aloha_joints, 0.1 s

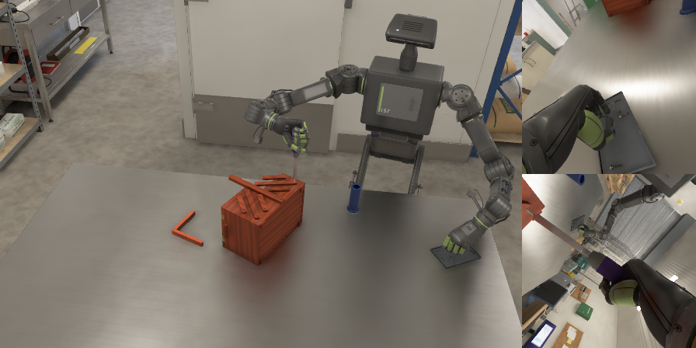R joints 75 47 -44 61 -44 79 26, 617 -242 1136, 76 64 -13, -65 75 -10, 0, tips 35 64 102, 20 37 69, 6 35 69, -9 32 64, -21 38 54. L joints 32 39 -17 79 71 -77 -38, 526 298 783, -7 -7 -99, -69 72 0, 0, tips 17 -36 107, 19 -58 107, 6 -44 74, -10 -40 66, -21 -39 60. Torso joints 366. Base. Camera 1996 96 2090, -76 -27 -60, -34 94 1
[0.565, 0.685, -0.296, 1.383, 1.239, -1.352, -0.668, 0.00, 0.017, -0.036, 0.107, 0.019, -0.058, 0.107, 0.006, -0.044, 0.074, -0.010, -0.040, 0.066, -0.021, -0.039, 0.060, 1.309, 0.822, -0.773, 1.067, -0.760, 1.377, 0.462, 0.00, 0.035, 0.064, 0.102, 0.020, 0.037, 0.069, 0.006, 0.035, 0.069, -0.009, 0.032, 0.064, -0.021, 0.038, 0.054, 0.366, 0.000, 0.000, 0.000]

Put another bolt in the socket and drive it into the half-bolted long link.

[0.564, 0.685, -0.296, 1.383, 1.239, -1.353, -0.667, 0.00, 0.017, -0.036, 0.107, 0.019, -0.058, 0.107, 0.006, -0.044, 0.074, -0.010, -0.040, 0.066, -0.021, -0.039, 0.060, 1.308, 0.825, -0.775, 1.073, -0.761, 1.375, 0.466, 0.00, 0.033, 0.067, 0.101, 0.021, 0.045, 0.058, 0.005, 0.043, 0.059, -0.010, 0.042, 0.052, -0.021, 0.038, 0.054, 0.366, 0.000, 0.000, 0.000]
